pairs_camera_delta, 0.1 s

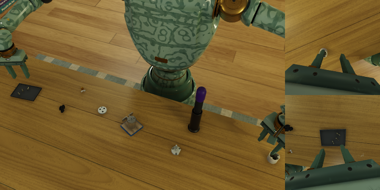R -522 -85 1258, 10 69 72, -99 1 13, 50. L 436 172 1021, -7 62 78, -53 -69 49, 50. Base. Camera 989, -1 -65 -76

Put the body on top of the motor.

R: position x=+2 y=+12 z=+4 rotation rx=+2.5 ry=-3.7 rz=+1.3 | L: position x=+23 y=+17 z=+9 rotation rx=-1.6 ry=+5.3 rz=+0.1 | base forward=+0 left=+0 turn_left=+0.0
